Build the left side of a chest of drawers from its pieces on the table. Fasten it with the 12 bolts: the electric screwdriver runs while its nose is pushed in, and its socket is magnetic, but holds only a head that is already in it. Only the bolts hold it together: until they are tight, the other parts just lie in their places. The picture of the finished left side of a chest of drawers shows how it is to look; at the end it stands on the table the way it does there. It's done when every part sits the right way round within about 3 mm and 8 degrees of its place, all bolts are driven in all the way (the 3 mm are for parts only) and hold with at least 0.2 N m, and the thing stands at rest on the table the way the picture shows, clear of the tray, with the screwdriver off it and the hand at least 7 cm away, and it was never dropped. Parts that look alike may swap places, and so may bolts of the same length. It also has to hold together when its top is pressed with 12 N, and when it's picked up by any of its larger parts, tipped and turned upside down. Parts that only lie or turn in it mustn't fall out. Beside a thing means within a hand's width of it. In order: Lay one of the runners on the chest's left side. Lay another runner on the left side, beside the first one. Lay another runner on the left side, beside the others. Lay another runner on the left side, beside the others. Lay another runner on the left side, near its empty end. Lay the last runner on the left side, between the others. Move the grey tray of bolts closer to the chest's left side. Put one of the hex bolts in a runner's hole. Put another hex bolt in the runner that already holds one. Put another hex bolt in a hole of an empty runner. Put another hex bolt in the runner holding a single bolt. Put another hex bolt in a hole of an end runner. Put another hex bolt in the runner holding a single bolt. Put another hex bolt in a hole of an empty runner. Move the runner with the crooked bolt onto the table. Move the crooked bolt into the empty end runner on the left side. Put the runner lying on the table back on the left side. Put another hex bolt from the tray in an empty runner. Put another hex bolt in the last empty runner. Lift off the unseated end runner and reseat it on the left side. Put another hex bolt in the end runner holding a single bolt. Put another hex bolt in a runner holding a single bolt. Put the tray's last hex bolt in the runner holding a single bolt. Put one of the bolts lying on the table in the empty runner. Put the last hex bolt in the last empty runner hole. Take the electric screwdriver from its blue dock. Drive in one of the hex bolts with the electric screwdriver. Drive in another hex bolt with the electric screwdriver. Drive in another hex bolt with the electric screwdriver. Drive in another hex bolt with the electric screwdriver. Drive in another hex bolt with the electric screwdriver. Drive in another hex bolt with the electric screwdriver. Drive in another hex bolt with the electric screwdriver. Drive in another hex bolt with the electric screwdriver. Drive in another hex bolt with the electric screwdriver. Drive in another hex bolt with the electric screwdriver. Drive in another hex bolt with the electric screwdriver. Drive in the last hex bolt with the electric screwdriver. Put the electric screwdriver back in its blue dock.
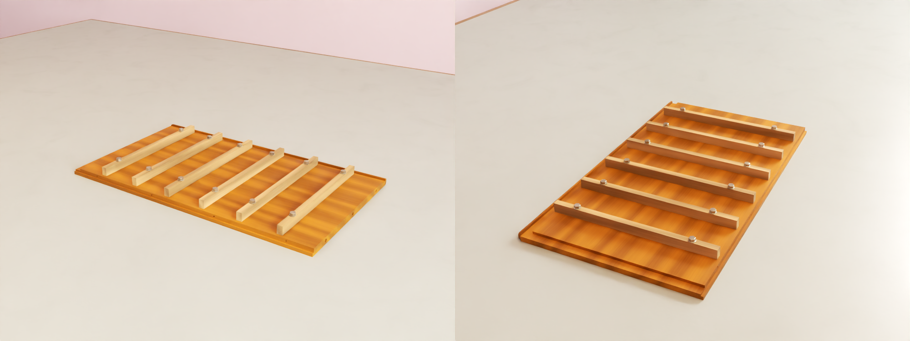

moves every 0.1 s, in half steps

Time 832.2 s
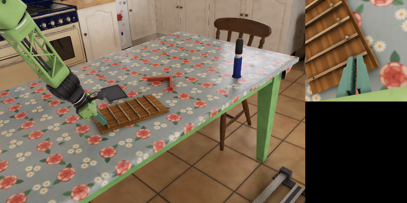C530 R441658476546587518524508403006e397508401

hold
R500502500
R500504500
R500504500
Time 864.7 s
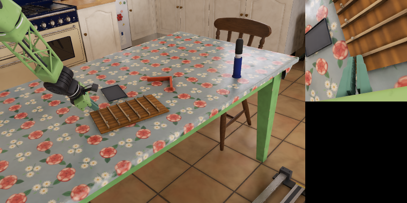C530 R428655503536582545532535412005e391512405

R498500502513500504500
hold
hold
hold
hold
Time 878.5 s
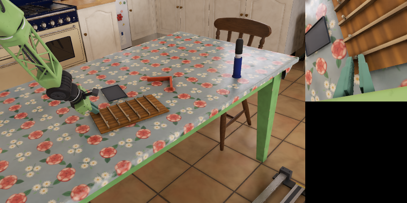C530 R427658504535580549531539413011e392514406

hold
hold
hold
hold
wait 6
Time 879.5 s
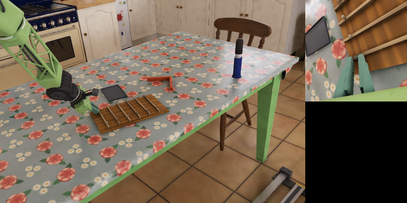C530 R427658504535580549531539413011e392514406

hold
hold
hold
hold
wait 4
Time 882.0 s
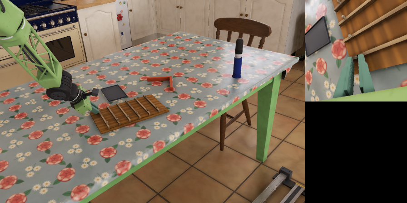C530 R427658504535580549531539413011e392514406

hold
hold
hold
hold
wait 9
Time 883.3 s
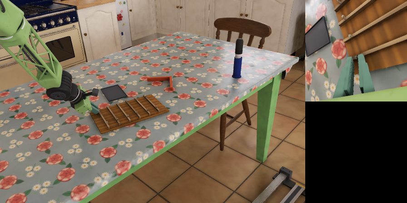C530 R427658504535580549531539413012e392514406

hold
hold
R502498500
R502494500
R504480499
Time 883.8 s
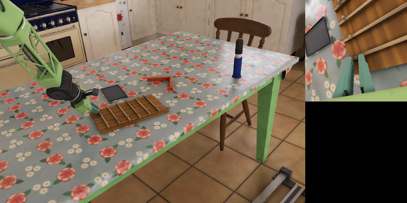C530 R428657504535580548531539413012e392514406

R502464502500500500540
R502454502500500500540
R500454502500500500540
R500458502500500500531
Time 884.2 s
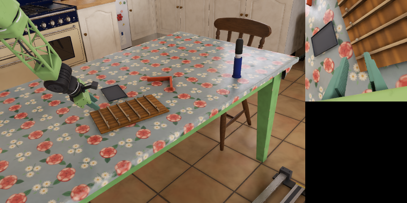C530 R428649504535580548531539413041e392508402

R500466500
R500482500
hold
hold
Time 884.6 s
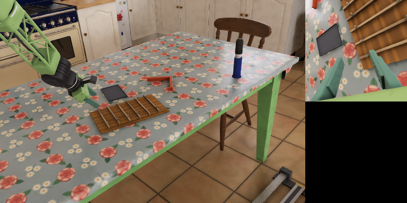C530 R428644504535580548531539413058e391505400

hold
hold
hold
B504498498
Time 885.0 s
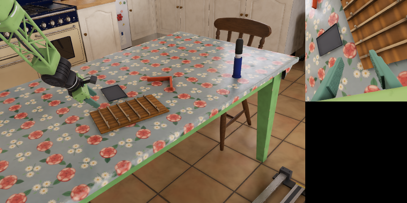C530 R428644504535580548531539413058e391505400

B511496496
B518493493
B525489491
B531486488
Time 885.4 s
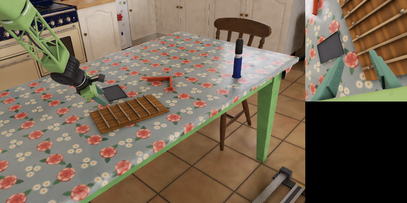C530 R438644507536580548530539413058e399505405

B538484485
B544483483
B549481481
B554479479
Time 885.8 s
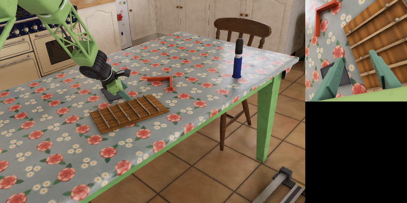C530 R461644515538580546526539412058e422505415

B558479478
B562479477
R500500500 B565479476
B567479475
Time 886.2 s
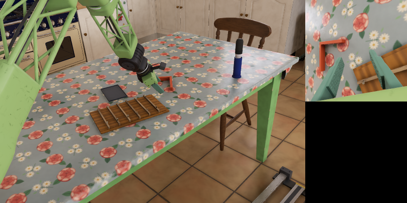C530 R503644528541580543519539410058e453505430

B568480474
B569482474
B568484475
B566485476
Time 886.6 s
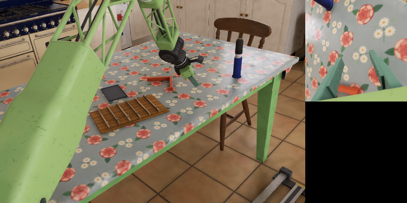C530 R545644539544580540512539409058e487505446

B564487477
B561489478
B557490479
B552492481
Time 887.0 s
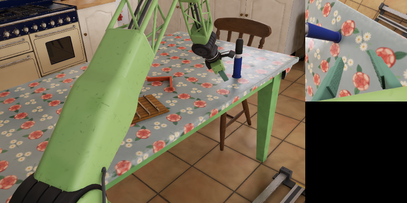C530 R580644548547580537506539408058e516505459

B547494483
B541495485
B534496487
B527497490
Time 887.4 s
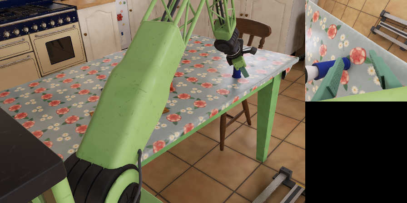C530 R604644554548580535502539408058e536505467

B519498493
B512499496
hold
hold
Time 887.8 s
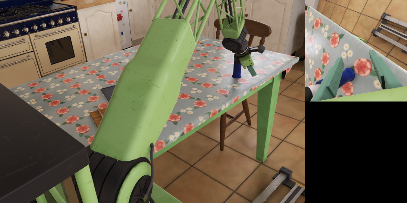C530 R612644555549580534501539408058e543505470

hold
hold
hold
hold
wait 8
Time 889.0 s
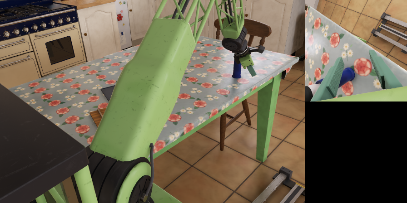C530 R612644555549580534501539408058e542505470

R500492502500502502500
R499480504498504502500
R495464505499506504500
R493454505499508506500
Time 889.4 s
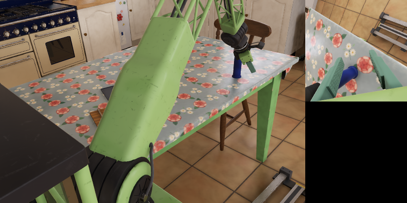C530 R611639556548582532497538408058e541503469

R493448505499510508500
R491446509498512511500
R490442514498512511500
R490440514498514512500
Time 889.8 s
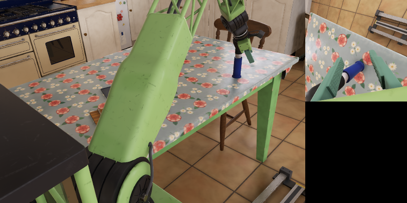C530 R609627558544585527486536408058e538498466

R491434518497518517500
R490426524495522521500
R486430528496524523500
R484438529496526523500
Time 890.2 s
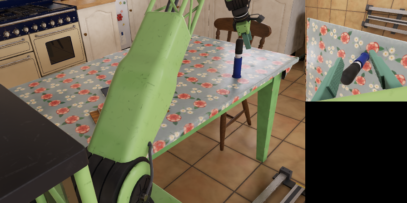C530 R606612563534592518466530411058e536495465

R484442529494526523500
R484446527494526525500
R484454525496528525500
R483466523496528523500
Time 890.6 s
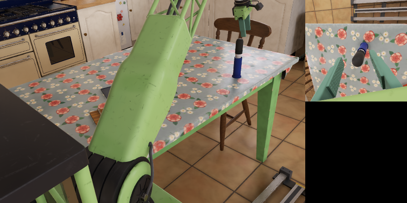C530 R603602568522597509447520418058e537500468

R482484525494526523500
R482496525494526523500
R487512520495524521500
R491518518497520519500
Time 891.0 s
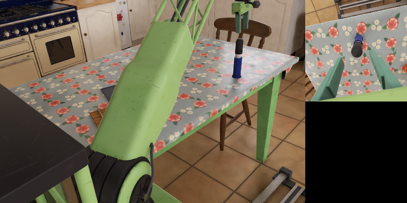C530 R598600573505600502429505430058e541510474

R494518513498514514500
R495512509499508508500
R496504503499504504500
hold
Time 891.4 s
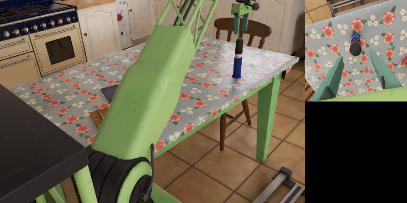C530 R597602575499600501425500434058e543516477

hold
hold
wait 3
R500506500
R502514502
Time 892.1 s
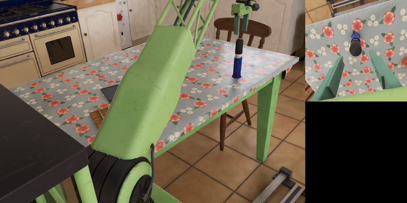C530 R598603575499600501425500434058e543516477

R502530502
R504546501
R504560501
R506572501
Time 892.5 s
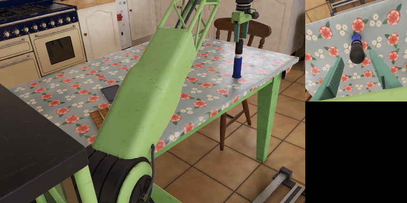C530 R598612575499600501425500434058e545520478

R502568500
R500556498
R496540499
R496530499
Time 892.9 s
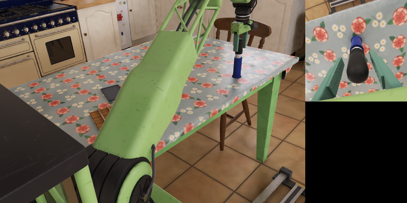C530 R598625575499600501425500434058e546524480

R498520500
R500514500
R500508500
hold
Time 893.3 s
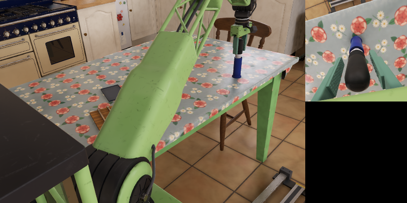C530 R598627575499600501425500434058e546525481

hold
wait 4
R500500500500500500460
R500500500500500500460
R500500500500500500460
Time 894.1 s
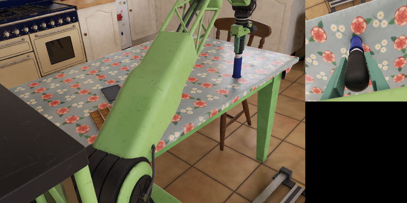C530 R598627575499600501425500434038e546525481

R500500500500500500462
hold
hold
hold
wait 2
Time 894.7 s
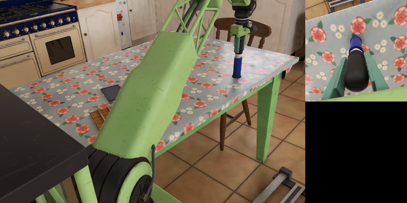C530 R598627575499600501425499434036e546525481

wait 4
R500496502
R500488502
R500476502
R498458502
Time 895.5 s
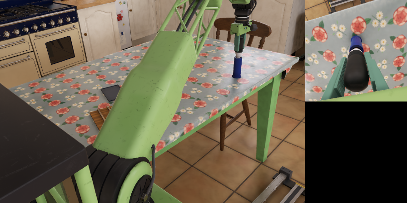C530 R598624575499600501425500434036e546524481

R498438502
R498424502
R500418500
R500418500
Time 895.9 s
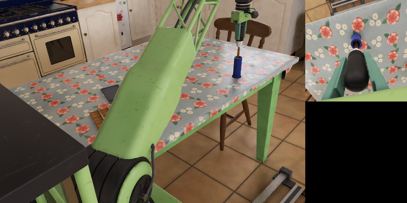C530 R598609576499600501425500434036e544519478

R502420500
R502434500
R502456500
R500472500
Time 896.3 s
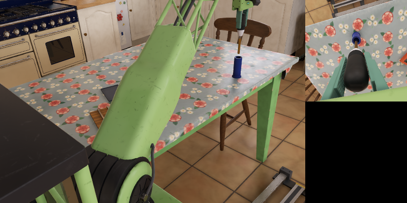C530 R598597576499600501425500434036e543516476

R500486500
R500494500
hold
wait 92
B497500502
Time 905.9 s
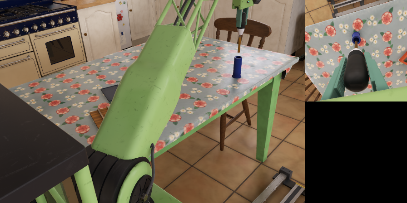C530 R598596576499600501425500434036e543515476

B489501508
B479502516
B469502524
B461504531
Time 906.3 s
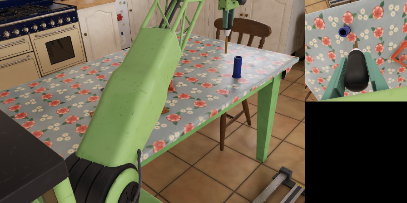C530 R582596576499600501427500431036e531515474

B453506537
B445508543
B439510547
B436513550
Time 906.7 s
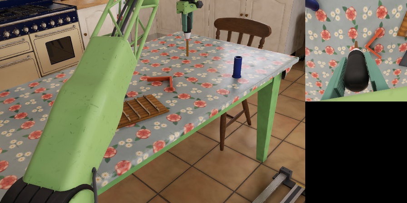C530 R526596574499600501438500422036e496515468

B434517552
B434519552
B434521552
B437523551
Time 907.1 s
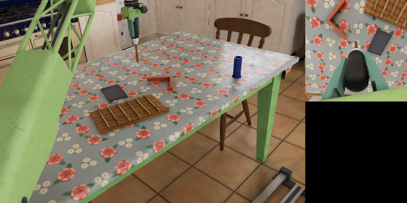C530 R471595567499600501449500414036e450515456

B442525549
B448525545
B454523540
B461521534
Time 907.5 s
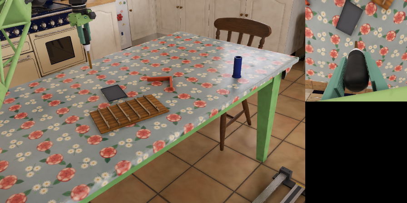C530 R409595554499600500462500407036e408515442

B470518527
B478514520
B486509513
hold
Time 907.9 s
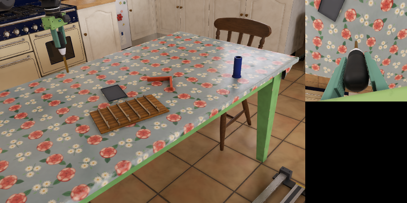C530 R386595548499600500467500405036e389515435

hold
hold
hold
hold
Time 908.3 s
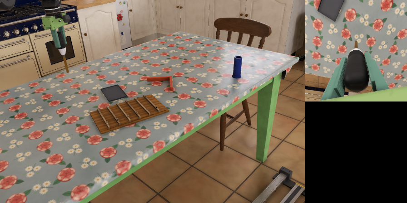C530 R387596548499600500467500406036e389515435

hold
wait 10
R502498498
R507502491500496500500
R516504483500492500500
